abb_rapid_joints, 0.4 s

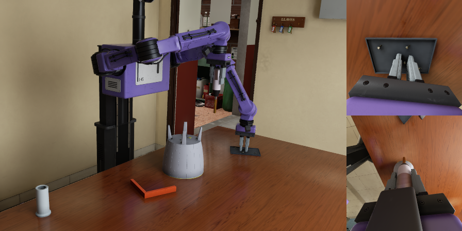R joints 105 7 96 73 57 128 111, 499 36 377, 0 -1 -100, 100 2 0, 35. L joints 109 -5 -7 77 25 -38 110, 554 255 16, 0 0 -100, -93 -36 0, 17. Torso joints 772. Base. Camera 1288 -1297 619, -59 77 -26, 79 62 4
T_ROB_R: MoveAbsJ [105.5,7.5,96.4,73.2,56.5,128.4,110.9], vmax, fine, tool0;
T_ROB_R: g_MoveTo 35.4;
T_ROB_L: MoveAbsJ [108.6,-5.0,-7.0,77.4,25.1,-37.6,109.8], vmax, fine, tool0;
T_ROB_L: g_MoveTo 16.8;
Set_torso [772.4];
Set_base [0.0,0.0,0.0];

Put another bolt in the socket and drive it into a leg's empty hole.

T_ROB_R: MoveAbsJ [105.6,7.4,96.4,73.0,56.6,128.5,110.7], vmax, fine, tool0;
T_ROB_R: g_MoveTo 25.6;
T_ROB_L: MoveAbsJ [110.7,-3.9,-6.1,78.0,22.7,-40.3,104.4], vmax, fine, tool0;
T_ROB_L: g_MoveTo 10.6;
